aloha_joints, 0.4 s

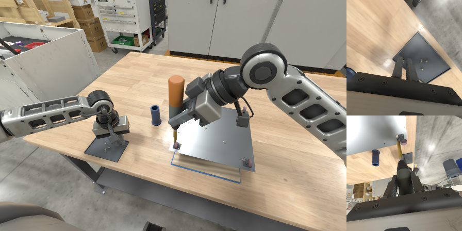R joints 64 20 -59 112 81 -75 -10, 364 84 244, -2 68 -73, -100 -4 0, 34. L joints 36 66 -56 111 -114 81 -110, 366 315 24, 0 0 -100, -49 87 0, 11. Torso joints 393. Base. Head 16 46. Camera 118 22 507, 67 19 -72, 27 -96 0
[0.632, 1.154, -0.984, 1.942, -1.997, 1.419, -1.913, 0.10, 1.111, 0.355, -1.031, 1.961, 1.407, -1.315, -0.179, 0.31, 0.393, 0.000, 0.000, 0.000, 0.273, 0.801]

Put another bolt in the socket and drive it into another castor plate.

[0.632, 1.154, -0.989, 1.939, -1.998, 1.412, -1.955, 0.10, 1.110, 0.354, -1.031, 1.960, 1.409, -1.315, -0.179, 0.00, 0.393, 0.000, 0.000, 0.000, 0.275, 0.801]
